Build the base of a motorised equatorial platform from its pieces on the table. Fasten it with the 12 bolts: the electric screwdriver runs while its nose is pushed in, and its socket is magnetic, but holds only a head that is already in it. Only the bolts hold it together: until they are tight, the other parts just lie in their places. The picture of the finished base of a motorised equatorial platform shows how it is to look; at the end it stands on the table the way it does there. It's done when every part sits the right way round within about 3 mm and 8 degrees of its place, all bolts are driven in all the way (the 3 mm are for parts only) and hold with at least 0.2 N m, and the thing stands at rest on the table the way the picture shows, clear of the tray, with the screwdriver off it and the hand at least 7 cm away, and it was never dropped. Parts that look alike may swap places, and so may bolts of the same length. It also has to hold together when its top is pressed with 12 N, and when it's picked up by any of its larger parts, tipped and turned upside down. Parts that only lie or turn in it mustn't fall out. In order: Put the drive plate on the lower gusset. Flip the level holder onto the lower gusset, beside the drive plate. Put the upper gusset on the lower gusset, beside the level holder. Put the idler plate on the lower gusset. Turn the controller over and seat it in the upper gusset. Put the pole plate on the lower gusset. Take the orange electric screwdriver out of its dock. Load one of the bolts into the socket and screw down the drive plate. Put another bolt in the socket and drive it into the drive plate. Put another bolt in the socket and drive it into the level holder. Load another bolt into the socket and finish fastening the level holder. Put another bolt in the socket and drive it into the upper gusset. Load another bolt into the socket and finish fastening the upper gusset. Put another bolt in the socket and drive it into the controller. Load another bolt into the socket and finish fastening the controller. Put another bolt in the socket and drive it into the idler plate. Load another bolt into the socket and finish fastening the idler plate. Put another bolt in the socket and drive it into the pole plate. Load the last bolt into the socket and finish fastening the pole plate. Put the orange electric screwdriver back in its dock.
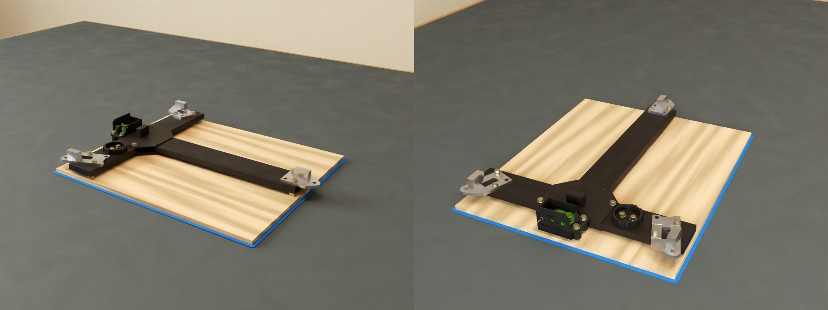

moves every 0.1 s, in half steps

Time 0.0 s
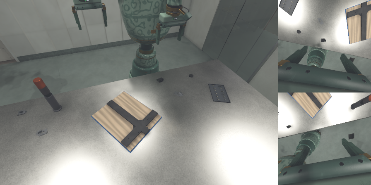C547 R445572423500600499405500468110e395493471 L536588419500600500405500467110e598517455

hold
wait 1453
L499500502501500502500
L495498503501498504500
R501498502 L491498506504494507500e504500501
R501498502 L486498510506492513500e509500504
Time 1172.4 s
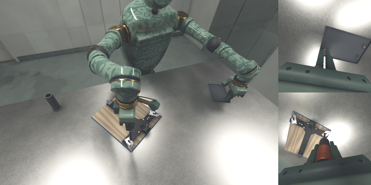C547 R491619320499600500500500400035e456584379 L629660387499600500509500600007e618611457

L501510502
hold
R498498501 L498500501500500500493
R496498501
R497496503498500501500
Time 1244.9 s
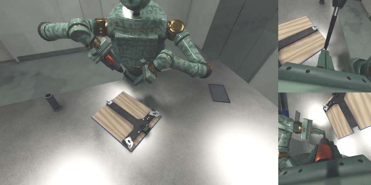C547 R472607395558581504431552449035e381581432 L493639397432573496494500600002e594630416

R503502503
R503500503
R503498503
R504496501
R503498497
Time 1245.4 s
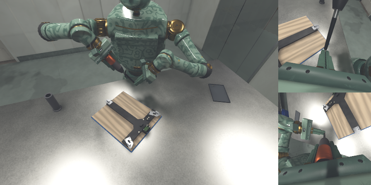C547 R473607395558582504431551449035e382581431 L493639397432573496494500600002e594630416

R501500498
R498504501
R497502503
R500500506
R503498505496494501500
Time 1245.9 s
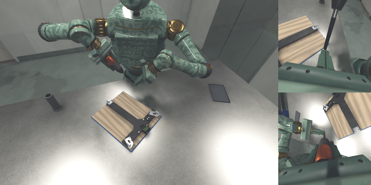C547 R473608395558581504431552449035e381581432 L493640397432573496494500600002e594630416

R502498501487482499500
R502498499477468498500 L500496500
R502500499466454497500
R502500499460444496500
R502500499458440497500
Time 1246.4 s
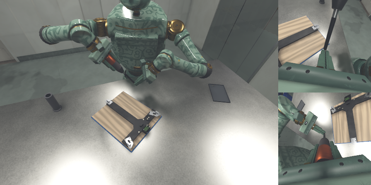C547 R473608395558581504455536418035e382585430 L494639397432573496494500600002e594630416

R502500499458440497500
R502502501455442495500
R502502501455442495500
R502500499456440497500
R502500499473462499500
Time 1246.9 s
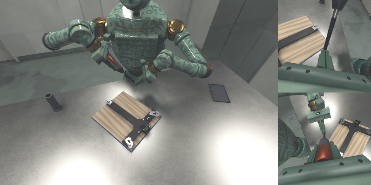C547 R472608395559581503509498400035e384593427 L494640397432573496494500600002e594630416

R502502501504506501500
R501502504530540502500
R502500506540556504500
R502500506542558503500
R503500503542558503500
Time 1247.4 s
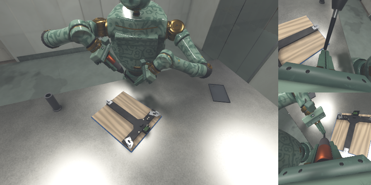C547 R472608395558581503477521405035e383589429 L494640397432573496494500600002e594630416

R503500503534546503500
hold
R502500501502502499500
hold
hold
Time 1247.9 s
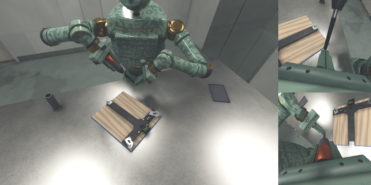C547 R472608395558581504459533415035e382587429 L494640397432573496494500600002e594630416

hold
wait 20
R501500504
R500500506
R498500509
R500498508
